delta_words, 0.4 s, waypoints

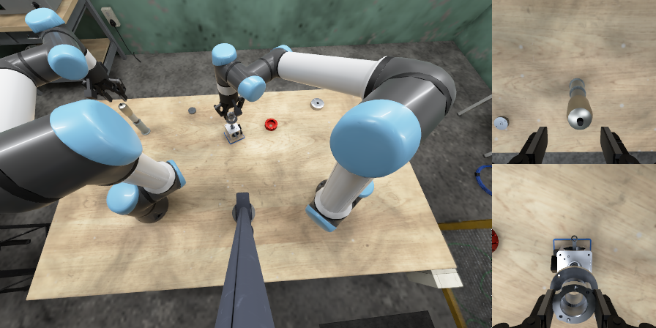R -68 661 518, 0 100 -1, -89 -1 -46, 41. L -540 579 540, 1 100 0, -100 1 -5, 56. Camera 839, 0 92 38, 100 0 0

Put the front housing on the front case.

R right 0 close 9 L left 8 away 1 ccw 1
